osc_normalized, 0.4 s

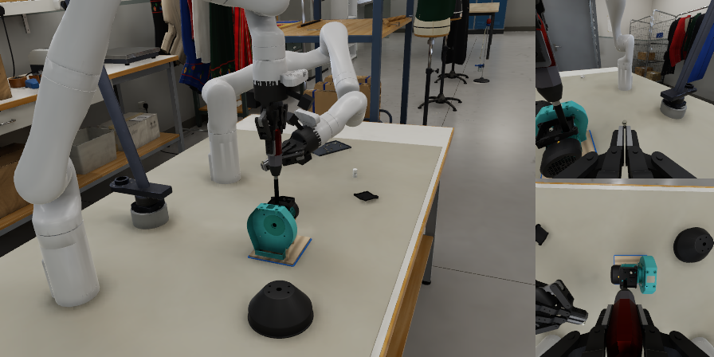R 391 14 264, 0 0 -100, 2 -100 0, 30. L 326 124 165, -49 -83 -28, -86 50 2, 2. Camera 821 -890 605, -41 82 -39, 90 42 -6

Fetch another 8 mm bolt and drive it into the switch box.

[0.000, 0.000, 0.000, 0.000, 0.000, 0.000, 1.00, -0.082, -0.132, -0.025, -0.024, -0.015, -0.008, 1.00]
